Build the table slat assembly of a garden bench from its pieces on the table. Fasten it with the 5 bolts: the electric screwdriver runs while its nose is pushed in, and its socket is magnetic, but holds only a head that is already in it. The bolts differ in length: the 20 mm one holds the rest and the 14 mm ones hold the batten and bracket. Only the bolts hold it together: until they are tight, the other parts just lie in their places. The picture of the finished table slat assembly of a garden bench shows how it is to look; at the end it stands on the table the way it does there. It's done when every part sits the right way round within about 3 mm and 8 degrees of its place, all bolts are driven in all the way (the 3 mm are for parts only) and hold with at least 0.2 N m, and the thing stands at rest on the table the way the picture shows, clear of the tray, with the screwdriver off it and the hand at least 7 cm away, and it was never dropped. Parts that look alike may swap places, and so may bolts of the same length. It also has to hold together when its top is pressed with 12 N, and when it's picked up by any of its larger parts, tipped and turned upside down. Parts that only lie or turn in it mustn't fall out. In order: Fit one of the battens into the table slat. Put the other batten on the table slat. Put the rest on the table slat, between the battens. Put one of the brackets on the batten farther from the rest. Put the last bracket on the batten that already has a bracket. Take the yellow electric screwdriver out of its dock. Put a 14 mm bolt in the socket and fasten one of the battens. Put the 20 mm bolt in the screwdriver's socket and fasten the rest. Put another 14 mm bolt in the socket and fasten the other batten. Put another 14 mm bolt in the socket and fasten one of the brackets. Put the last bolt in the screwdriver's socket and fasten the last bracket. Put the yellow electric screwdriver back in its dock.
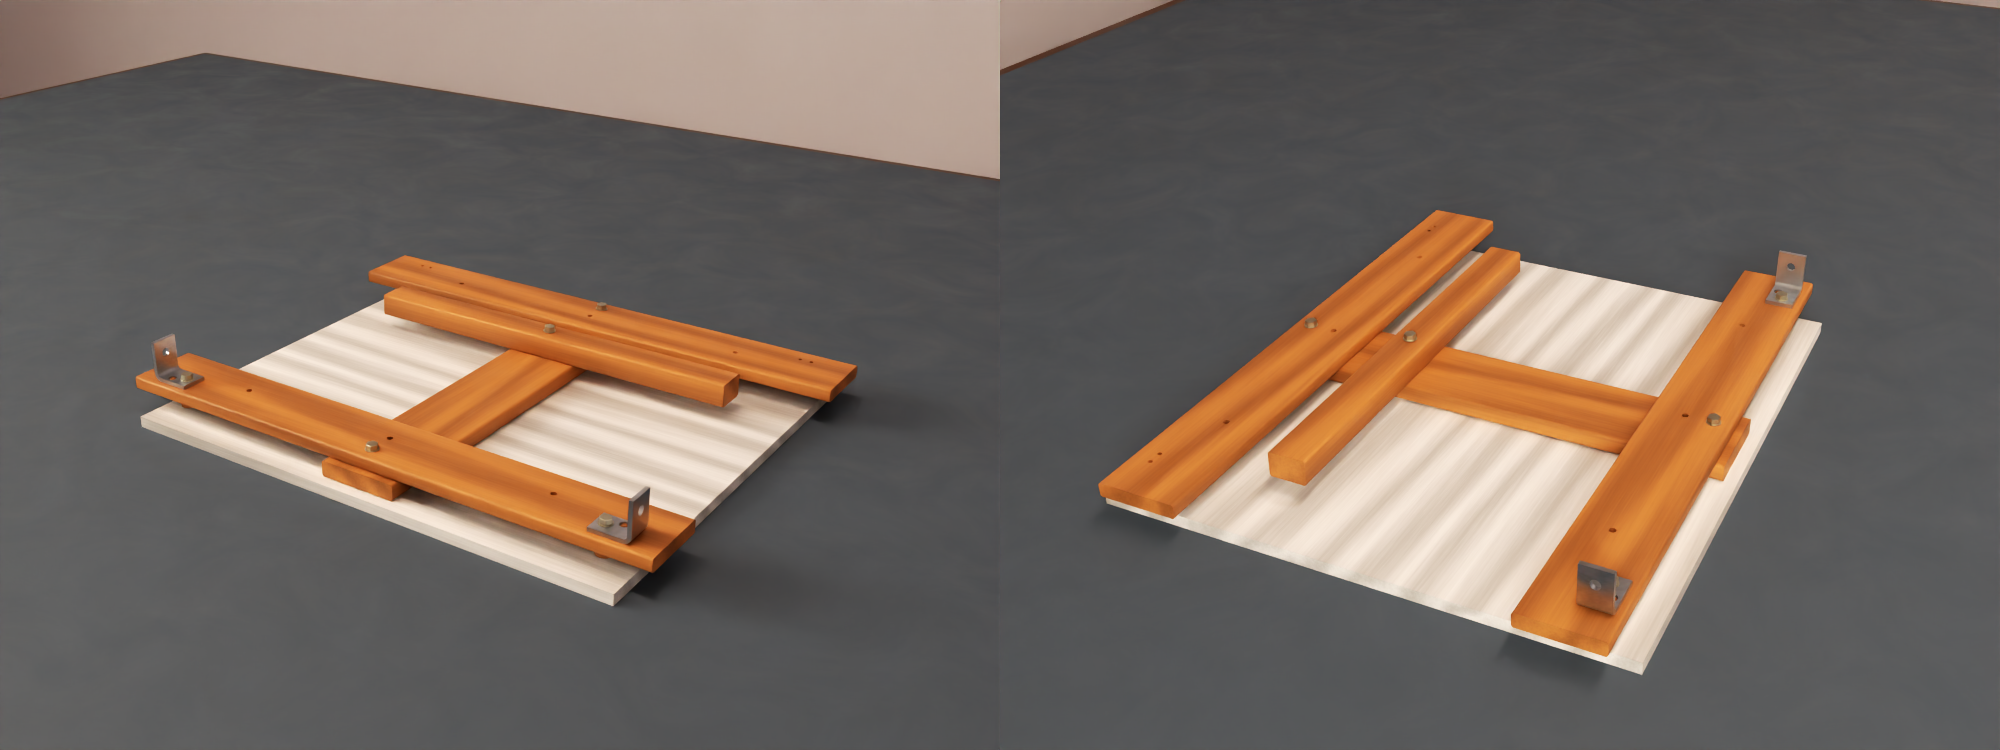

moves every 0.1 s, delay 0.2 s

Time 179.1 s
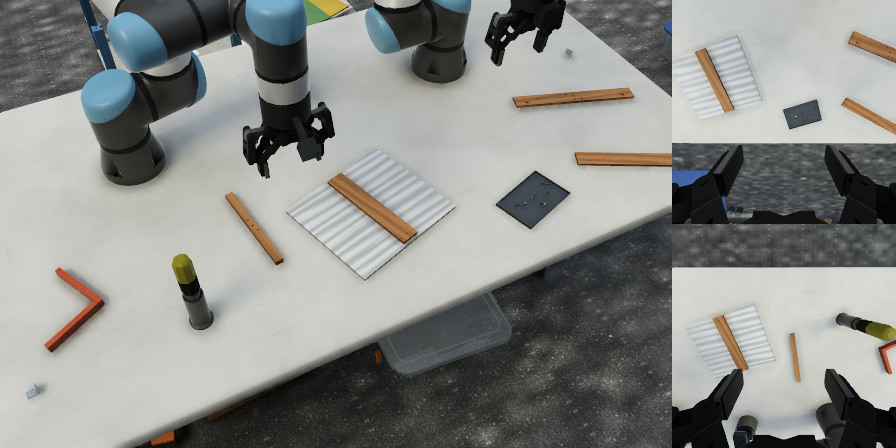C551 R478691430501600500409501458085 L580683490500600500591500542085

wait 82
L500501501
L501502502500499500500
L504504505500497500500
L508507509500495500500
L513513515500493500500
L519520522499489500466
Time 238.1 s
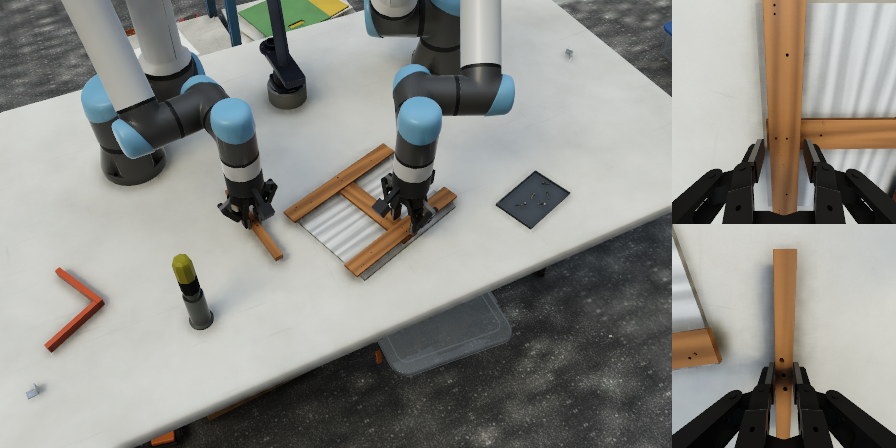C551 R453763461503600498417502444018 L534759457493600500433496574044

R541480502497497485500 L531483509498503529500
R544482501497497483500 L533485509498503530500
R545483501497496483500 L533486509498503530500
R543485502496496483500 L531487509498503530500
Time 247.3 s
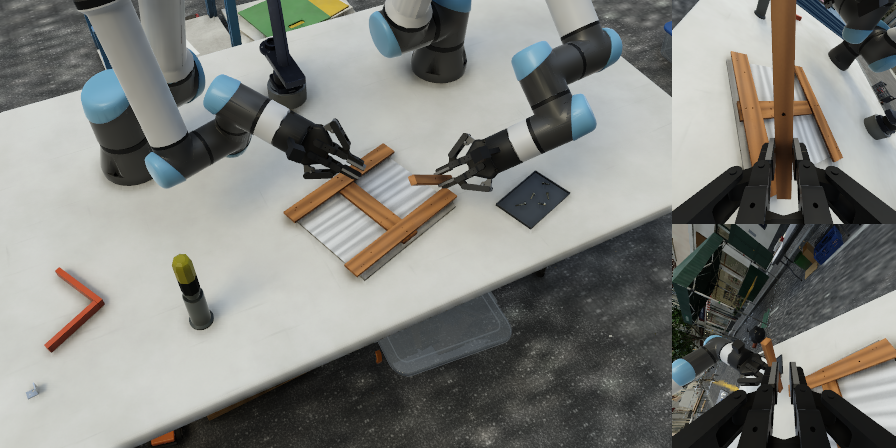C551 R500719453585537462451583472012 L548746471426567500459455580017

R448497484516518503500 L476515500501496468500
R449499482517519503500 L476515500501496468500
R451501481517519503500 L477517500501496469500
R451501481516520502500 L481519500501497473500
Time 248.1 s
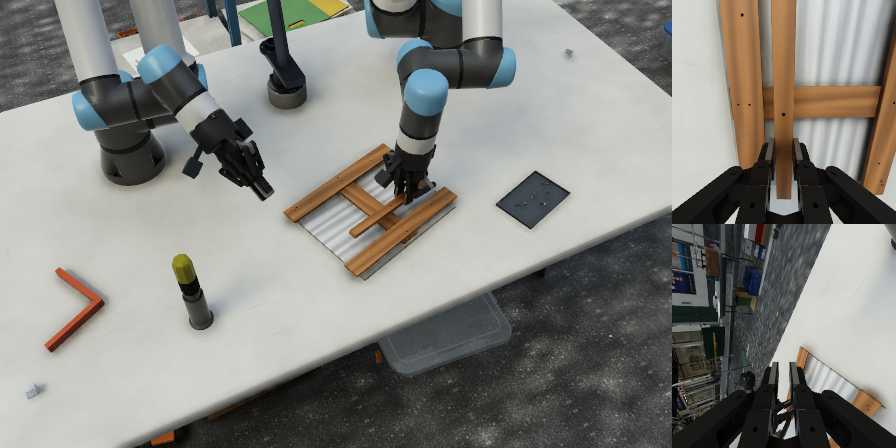C551 R458718438558562447451578538012 L531760472498600500432498573017

R454505476514521501500 L501504501
R454507475514521501500 L500502500
R455507474514521500500 L500501500
R457508474514522500500
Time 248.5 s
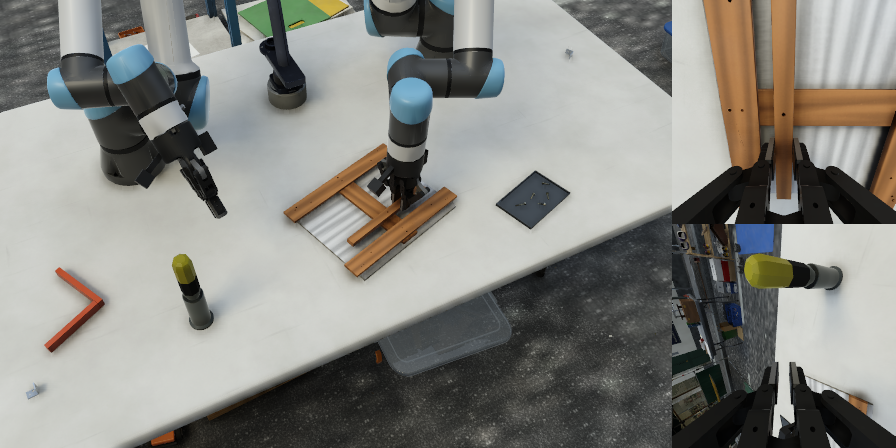C551 R438720428542574447468567567012 L530763472500600500432500573017

R458509475514522500500
R458510475513522500500
R459511474513522500500
R460513473512521500500
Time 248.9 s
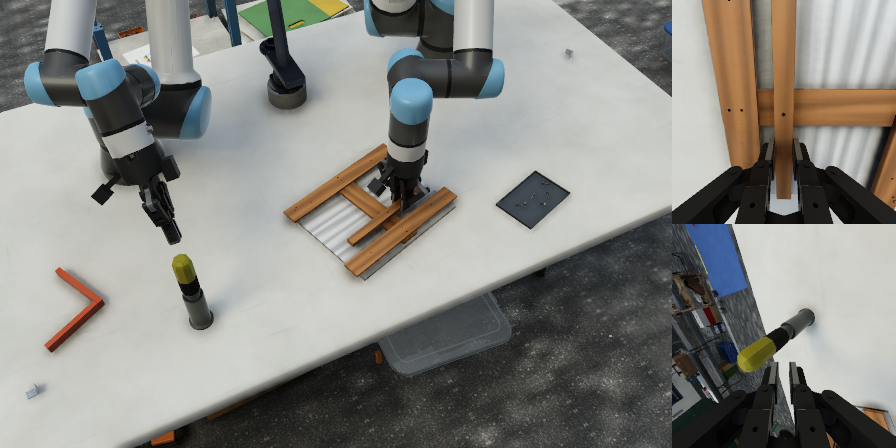C551 R419724417528584453494551586012 L530763472500600500432500573017

R459514471512522500500
R459514470512522500500
R461514470511522501500
R462516470511522501500
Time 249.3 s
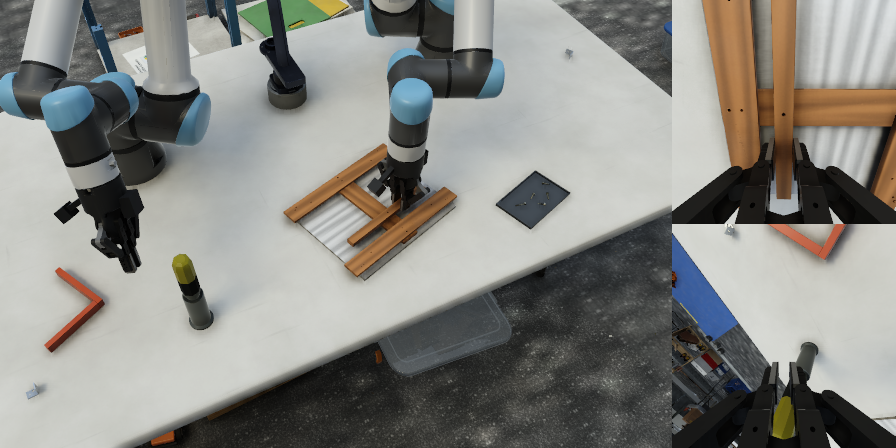C551 R401730405515591463523534591012 L530763472500600500432500573017

R462518470511521500500
R462520469511521500500
R464520468510521500500
R465520467510521501500
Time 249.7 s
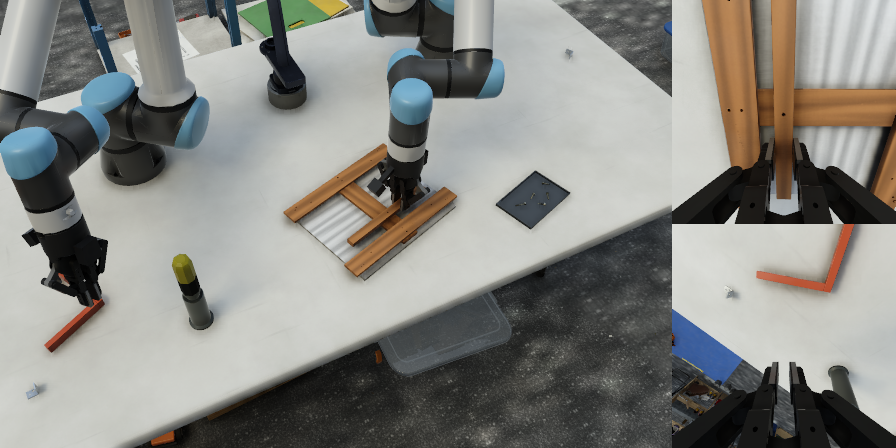C551 R384737392506597476551518584012 L530763472500600500432500573017

R465521469510520501500
R467523470509519501500
R470523471508518500500
R477522477507515500500
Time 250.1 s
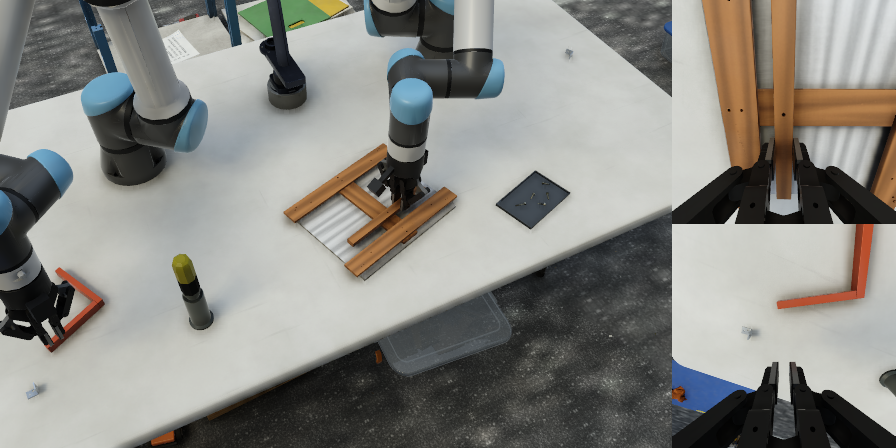C551 R369746379501600491575505566012 L530763472500600500432500573017

R484520484505510501500
R492516492502505501500
R497512497
R500508499
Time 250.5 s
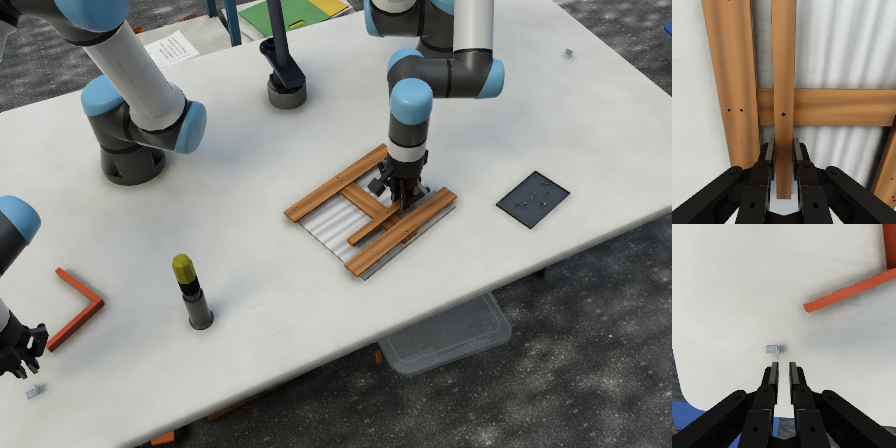C551 R360756370500600501586500551012 L530763472500600500432500573017

R500504500
R501501500
hold
R500500500500501500500
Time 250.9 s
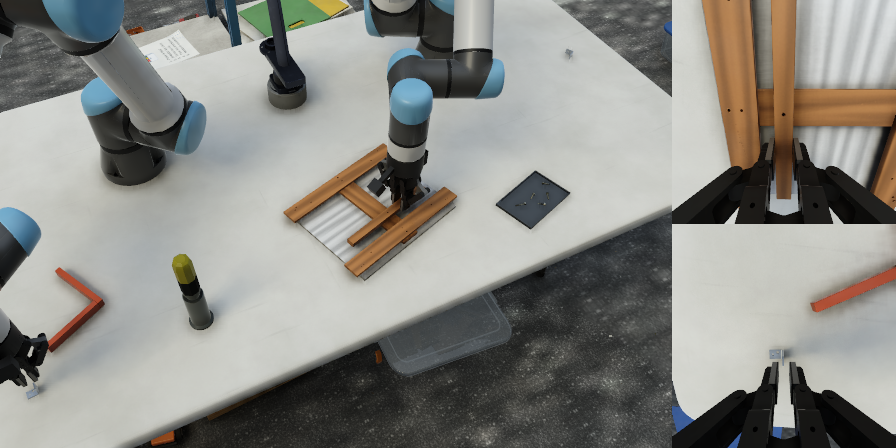C551 R359759369500600500587500550012 L530763472500600500432500573017

hold
hold
hold
hold
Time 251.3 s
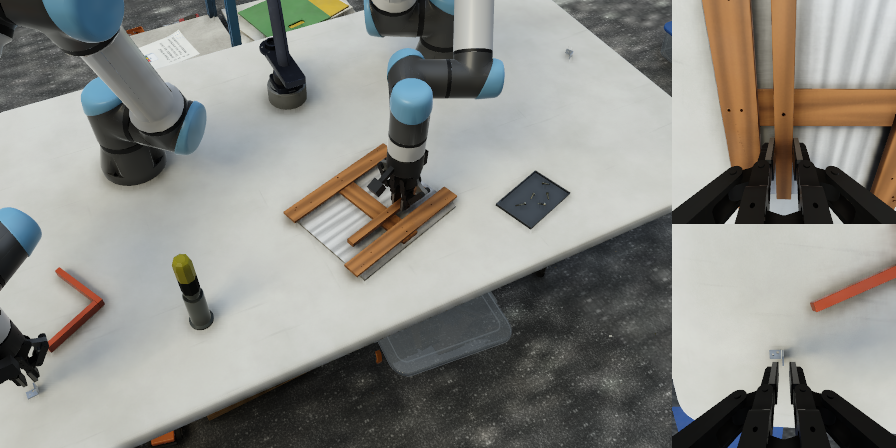C551 R360759369500600500587500549012 L530763472500600500432500573017

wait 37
L500501500
L500502500
L500503500
L500503500499501500500
L500503500
L500502500
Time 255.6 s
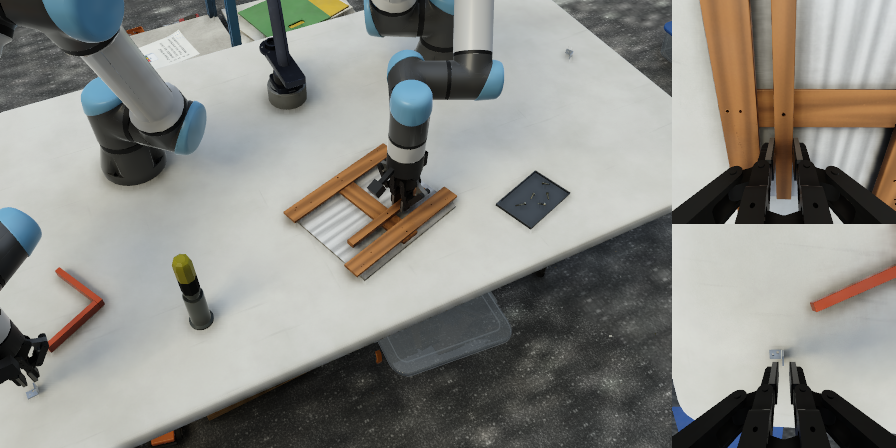C551 R360759369500600500587500549012 L530765472500600500432500574017

hold
hold
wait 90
R500502500
R500503500
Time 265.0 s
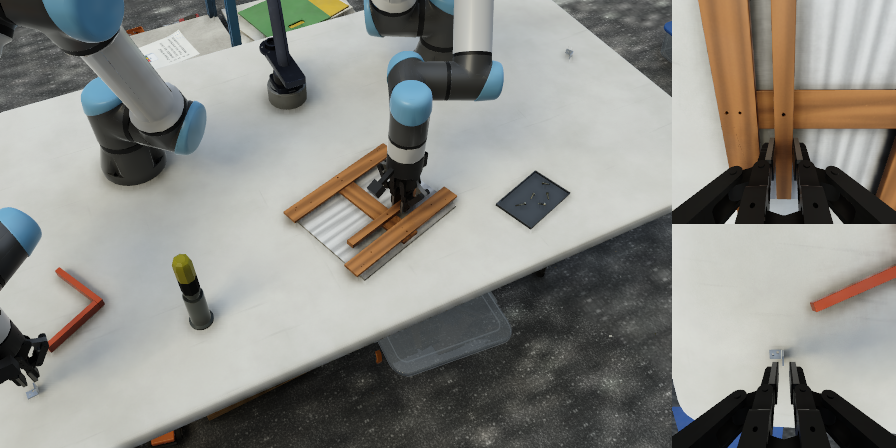C551 R360759369500600500587500549012 L530765471500600499433501574017

R500506500
R500508499
R500511499
R501513499
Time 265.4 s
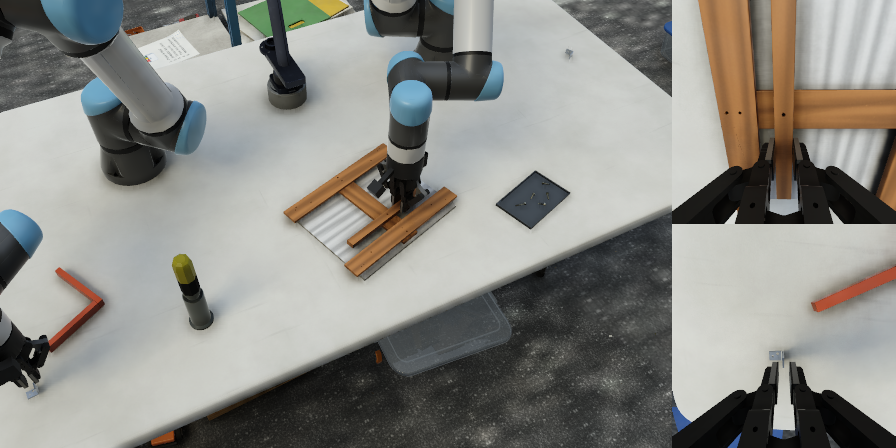C551 R359761369500600500587500549012 L530765471500600499433501574017

R500512499
R500509500
R500506500
R500504500
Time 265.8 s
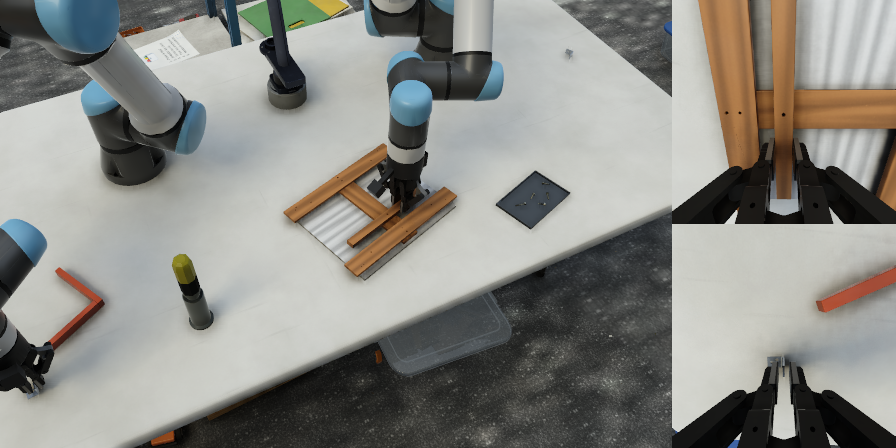C551 R360766369500600501587500549012 L530765471500600499433501574017

R500502500
R500501500500500500488
hold
hold
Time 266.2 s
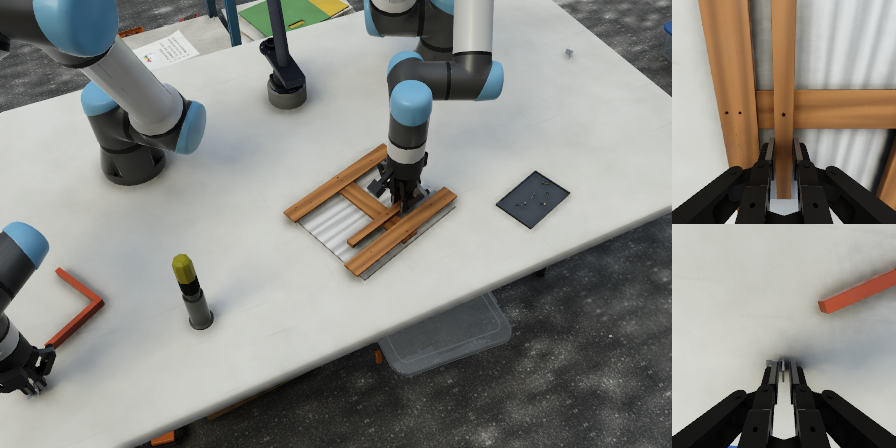C551 R360767369500600500587500549012 L530765471500600499433501574017

hold
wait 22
L500501500501500499515
L500501500501500499509
L500501500500500500500
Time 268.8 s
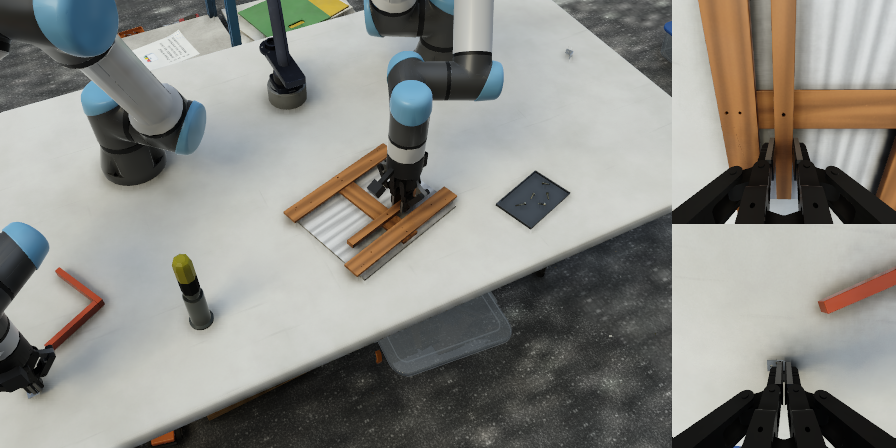C551 R360767369500600500587500549002 L530765471500600499433501574017

hold
hold
R500499500 L500497500
R500497500 L500495500
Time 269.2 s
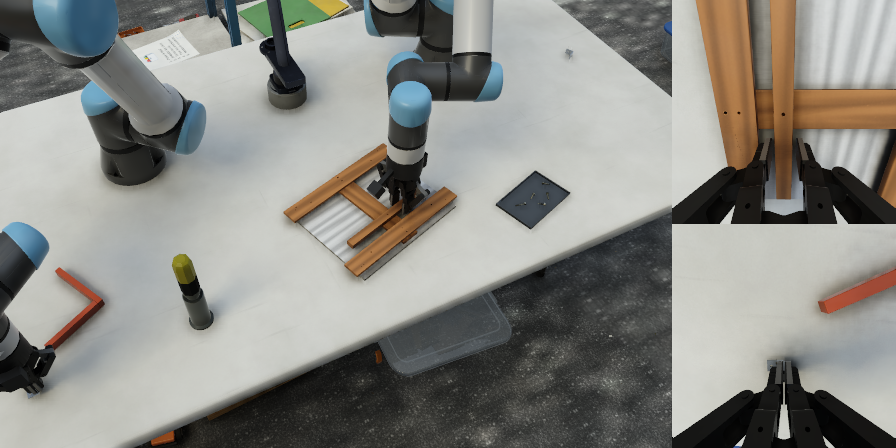C551 R360767369500600500587500549002 L530765472501600500432500574026

R501492501500499500500 L500490500
R501488502 L501485500
R506485509500493500500 L510478503
R512484518500486500500 L523474507
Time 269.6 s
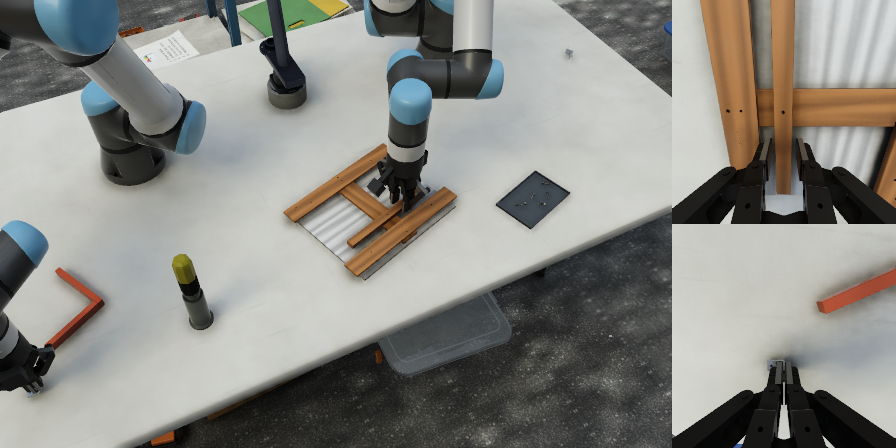C551 R360765369500600500587500550002 L530762472501600500433501574027

R518484526500480500500 L535475510
R523487533500476500500 L543480513
R526489536500474500500 L547485514
R527490537501473500500 L549488515
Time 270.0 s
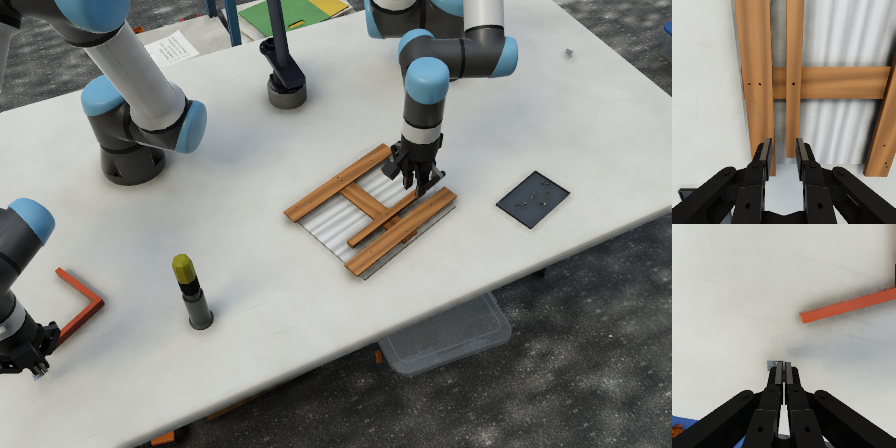C551 R366759378500600500573500569002 L542752475500600499433501574026

R528492538502472500500 L549490516
R527492537501472499500 L549490516
R526493535501473499500 L548491516
R527493534501473500500 L549493517
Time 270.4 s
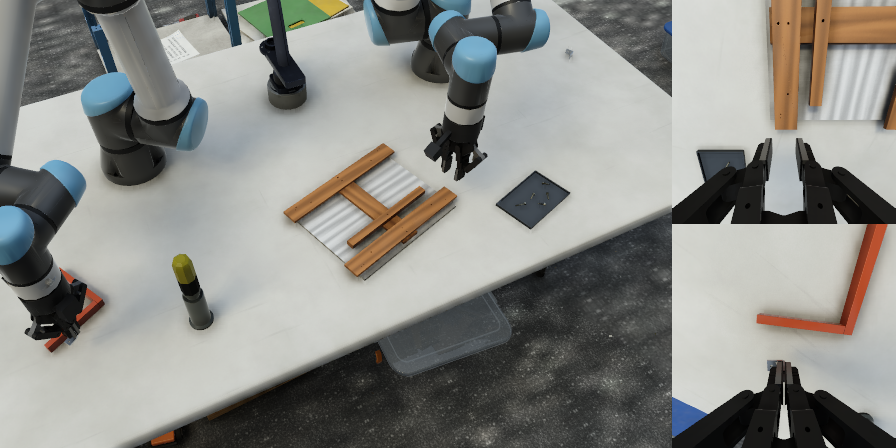C551 R378754394499600500539501592002 L563746481500600499433500574026

R528494533501473500500 L544495515
R529496533501473499500 L536496511
R529497532501473499500 L526497508
R529496531500472499500 L518498506
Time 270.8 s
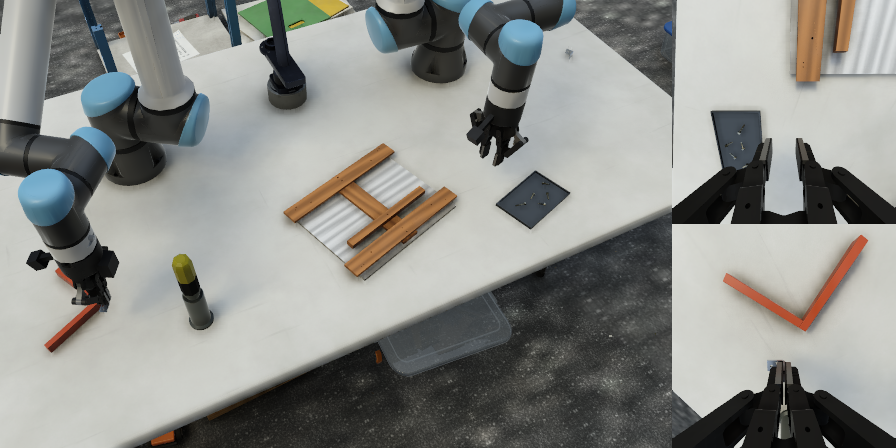C551 R390752409500600500499500600002 L582744488500600499433500574026

R529496530500472499500 L510499504
R529498529501473500500 L505500502
R531498529501472500500
R531498528501472499500
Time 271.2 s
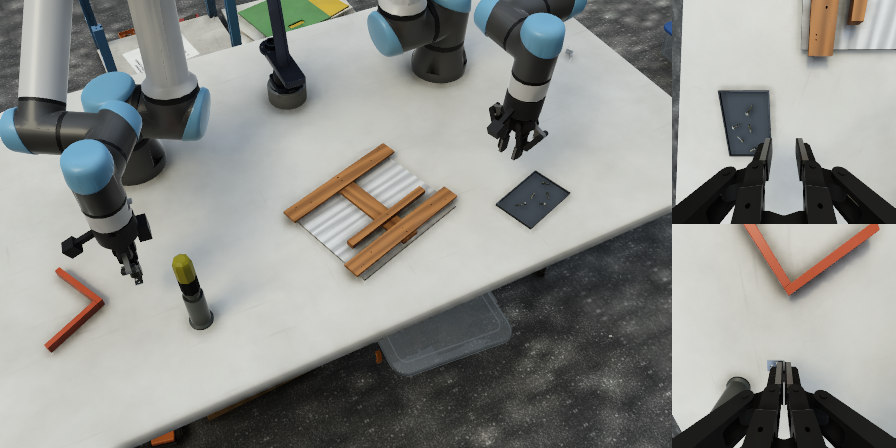C551 R403750423500600500458500591002 L589743490500600500432501574026

R532498529501472499500
R533499528500473499500
R534500527500473499500
R534500525501473499500
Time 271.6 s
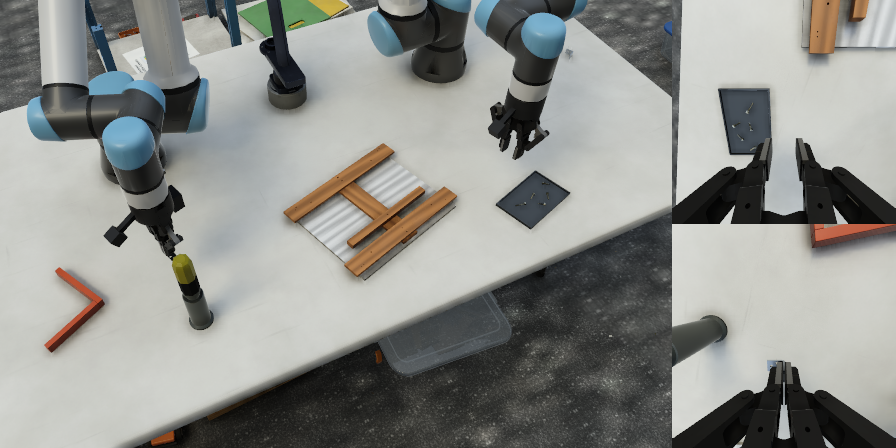C551 R417749435500600500424500565002 L589743490501600500432501574026

R535499524501472499500
R535499523501472499500
R535500524501472499500
R536502523500472498500
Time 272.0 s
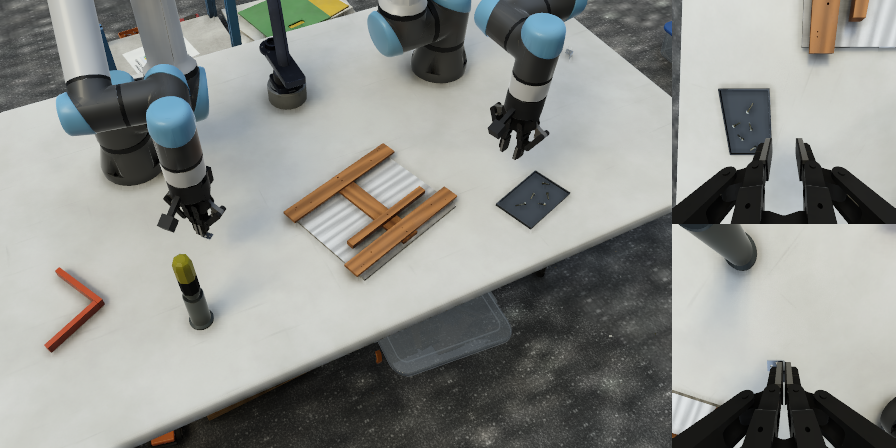C551 R432749446500600500404500528002 L589743490501600500433501574026

R536503522500472498500
R536504522501472499500
R536505521501472499500
R536507519501473499500
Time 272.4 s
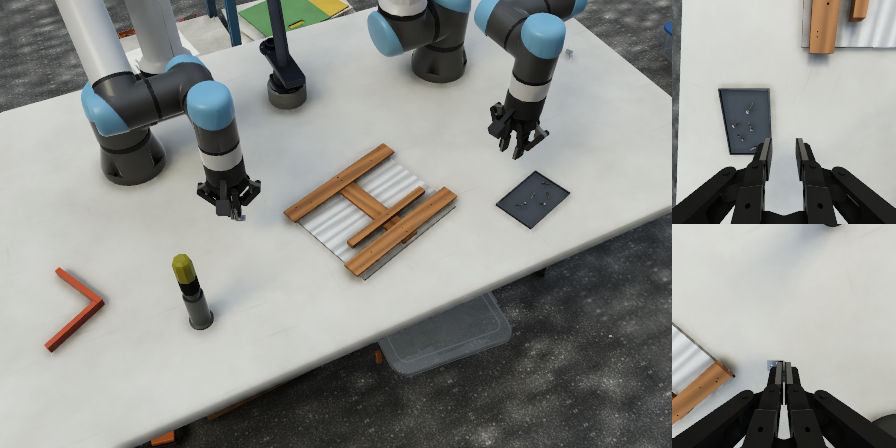C551 R448750457500600500401500485002 L589743490501600500432501574026

R536508518500474499500
R535510517500475499500
R529512513500479498500
R520514509501485498500
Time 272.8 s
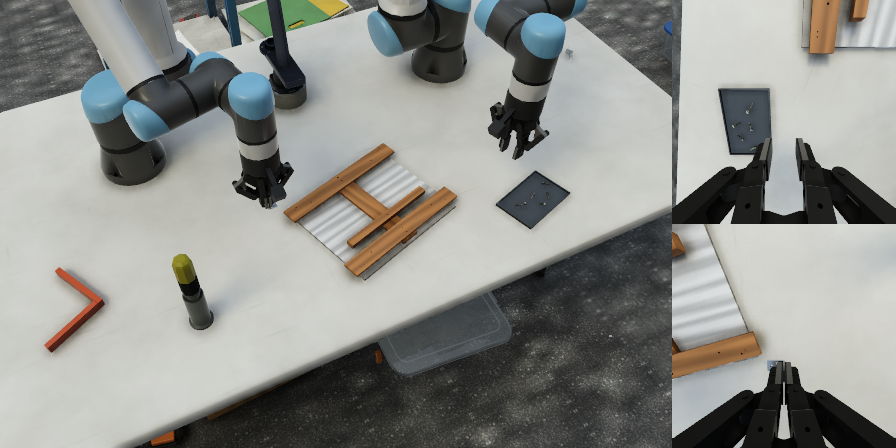C551 R463753465500600501415500447002 L589743490501600500433501574026

R512513504501492499500
R505510501
R501507500500500499500
R500504499
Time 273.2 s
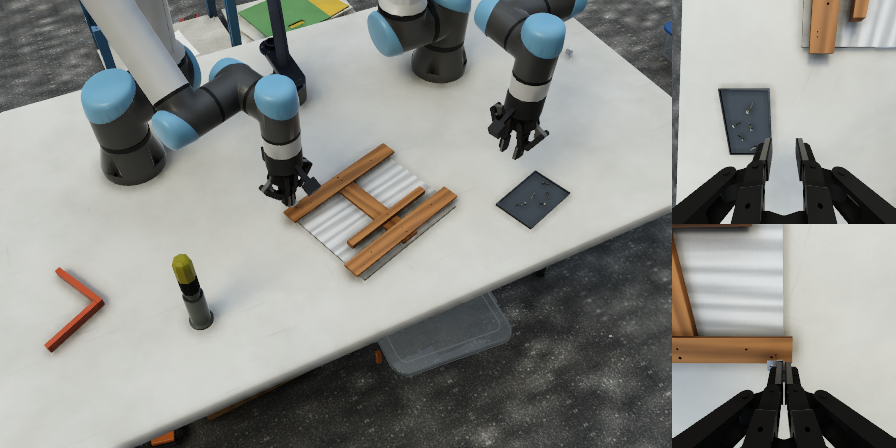C551 R471759469500600502427501432002 L589743490501600500433501574026

R500502499
hold
hold
hold
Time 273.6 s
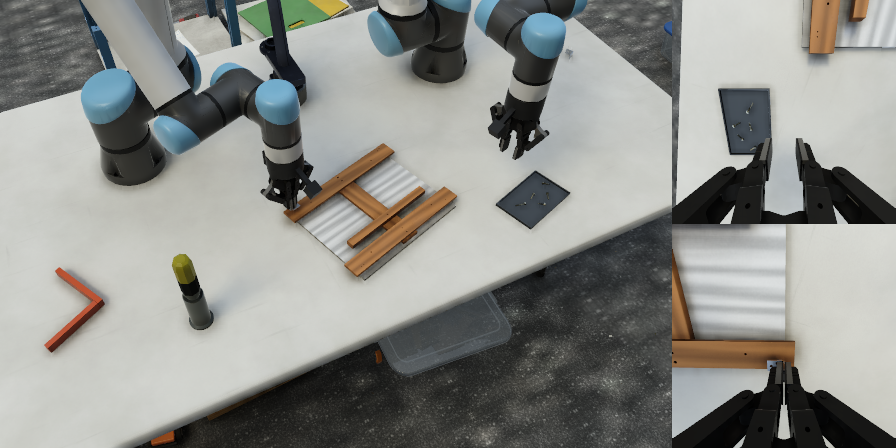C551 R471760469501600501427502432002 L589743490501600500432501574026

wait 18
R500501500
R500502500
R500503501
R500503501
R500503500
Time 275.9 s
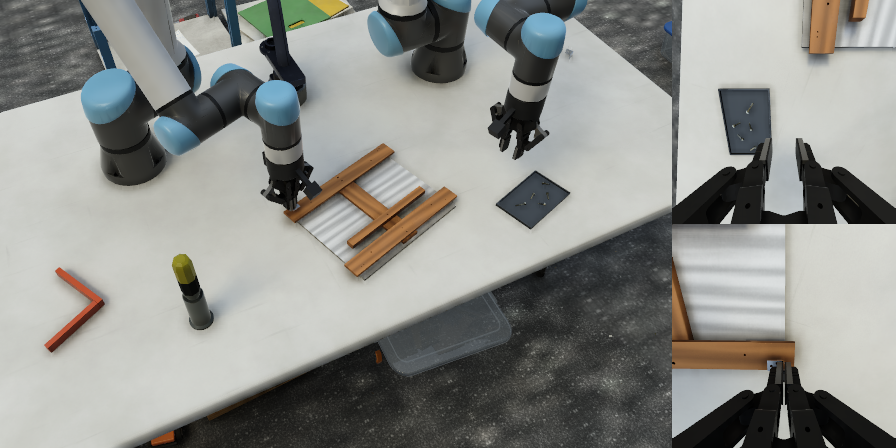C551 R471761469501600501427502432002 L589743490501600500433501574026

hold
R499502500
hold
R500502500501500499500
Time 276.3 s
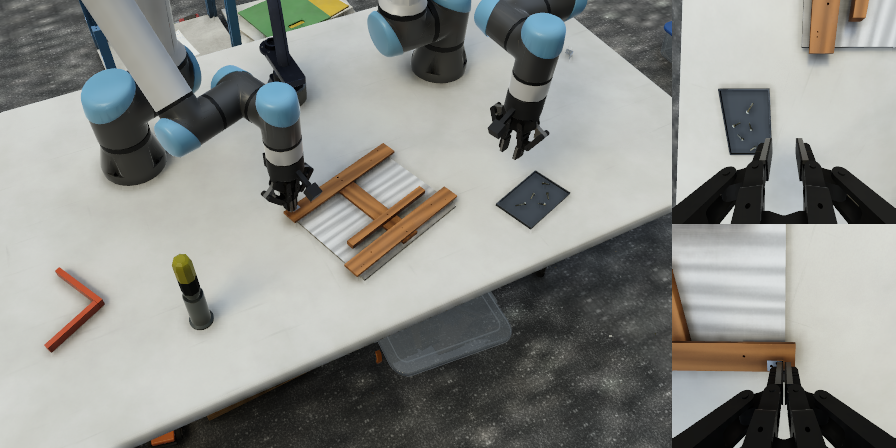C551 R471762469501600501427502432002 L589743490501600500433501574026

R500502500
R500503500501500499500
R500502500501500499500
R500501500501500499500
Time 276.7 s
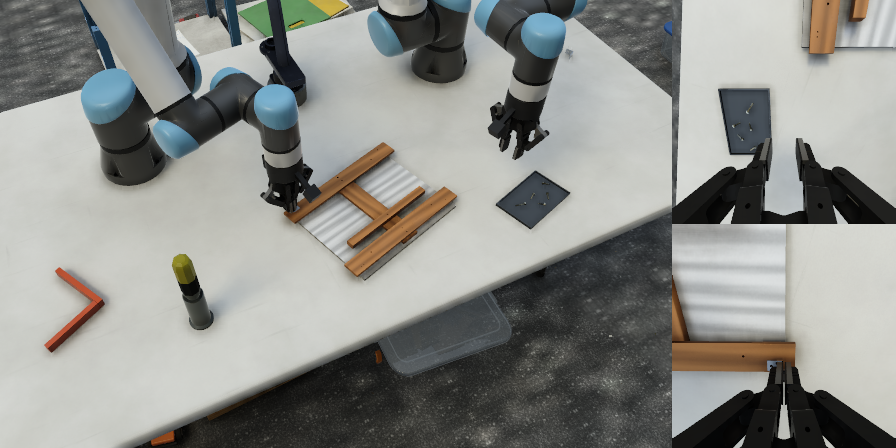C551 R471763469503600503427504432002 L589743490501600500432501574026

hold
hold
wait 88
R500501500500500500514
R500501500500500500504
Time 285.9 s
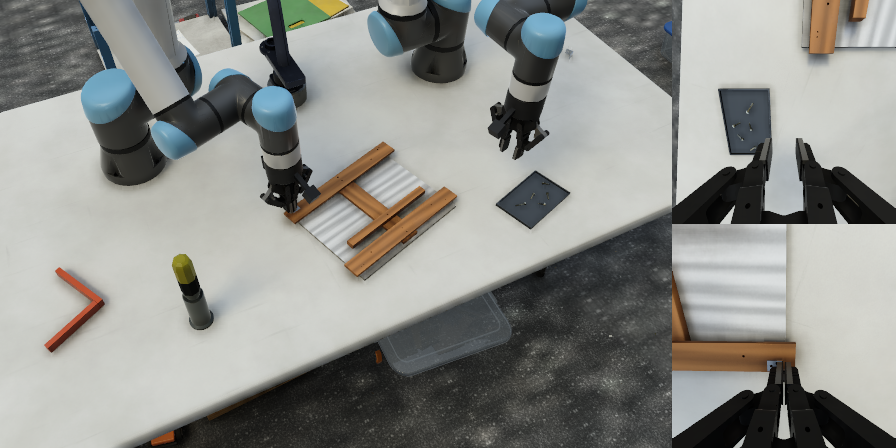C551 R471763469503600503427505432002 L589743490501600500433501574026

hold
R500497500 L501500502
R500494500 L502500504
R500489500 L505499509
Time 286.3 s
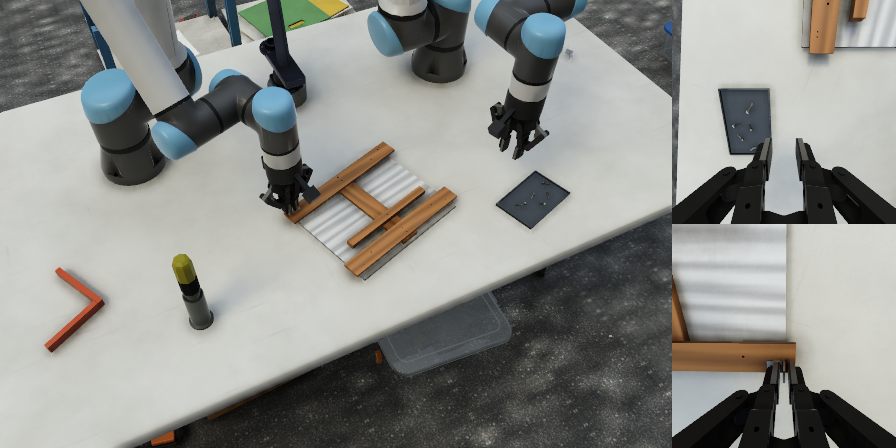C551 R471763469503600504427505432010 L589743490501600500433501574026

R502484500 L508499516500500500505
R511476504503499498500 L515499527500499500500
R522471509508498496515 L520499537
R533471512511497494500 L523499543500499500500
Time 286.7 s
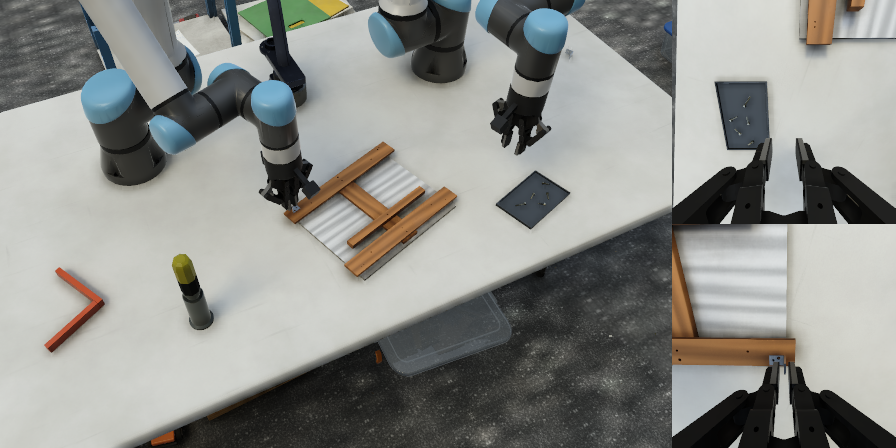C551 R472757469504600504427505432010 L592743496500600500432501574032

R540475515513496493500 L523500545
R543478517514496492500 L524501546501499500500
R545480517515496491500 L525501546
R545483517515496491500 L525501545501499500500
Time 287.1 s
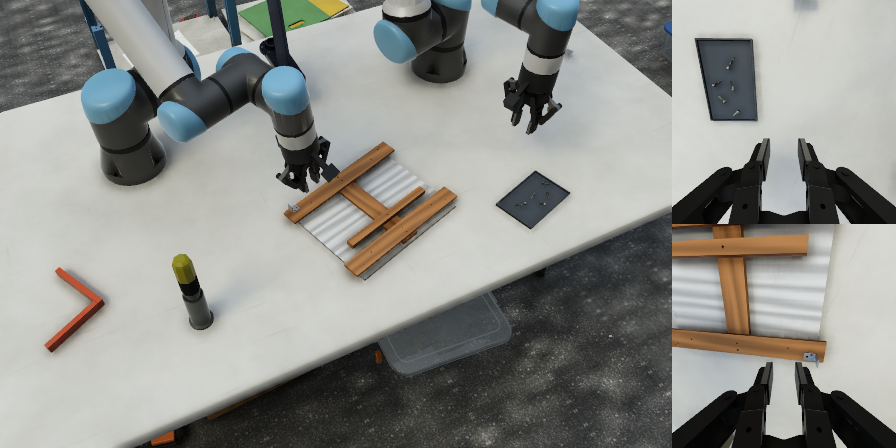C551 R486746475512597520432523431025 L602742514500600499431501573031

R545484517516496491500 L525501545501498500500
R545484516516496491500 L525500545
R545485516515496490500 L524499545502499499500
R545487517515496490500 L524499545502499499500
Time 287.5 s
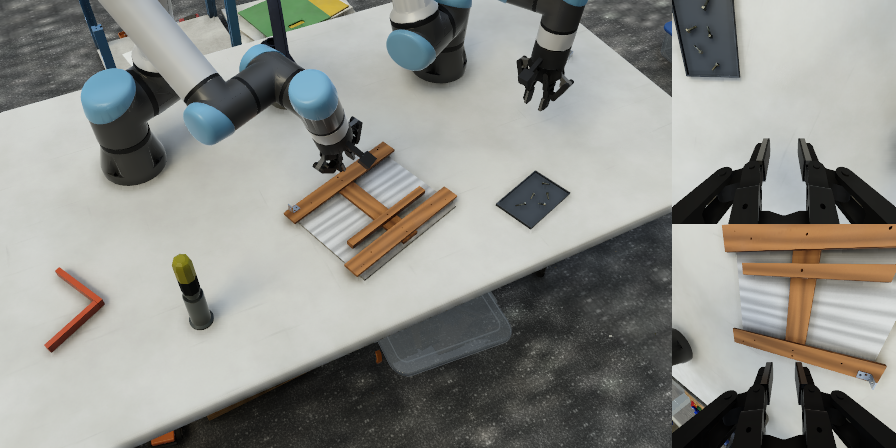C551 R505738482522589541440545434025 L613743534500600498430501571031

R545489518516496491500 L525500545501499500500
R545489518516497491500 L525501545501499500500
R545489519515497491500 L527501546
R540490517514497491500 L526502545502499500500
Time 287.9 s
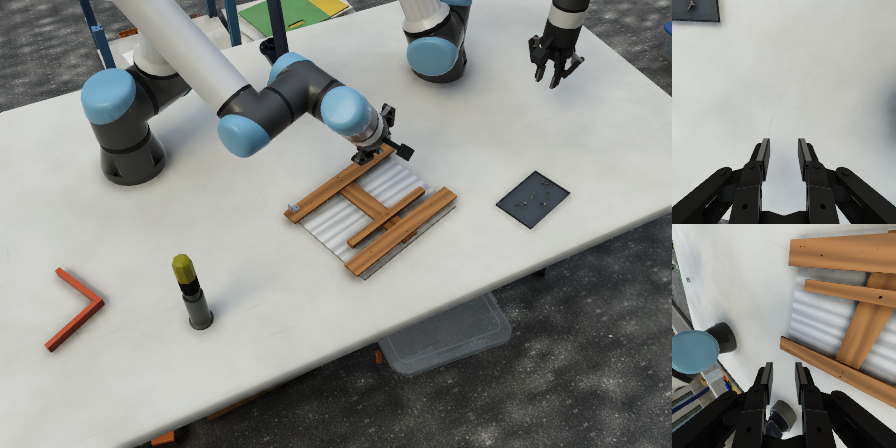C551 R525732489529574560451565443025 L624743553500600499429501570031

R535492514512497492500 L526504545
R525495510509498494500 L526505545501499500500
R516497507506499496500 L526505546501498500500
R510498504504500497500 L526506547
